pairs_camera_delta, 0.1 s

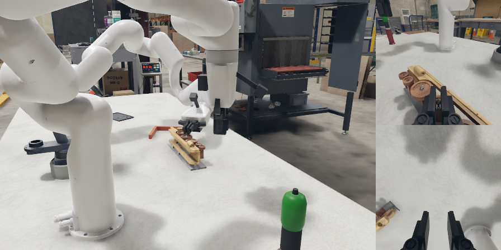R 83 -6 787, 2 96 29, -27 28 -92, 26. L 2 11 1164, -33 41 -85, -94 -7 33, 6. Camera 1201, -1 -96 -29

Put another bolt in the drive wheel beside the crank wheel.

R: position x=+0 y=+0 z=+0 | L: position x=+0 y=+2 z=+1 grip=-1
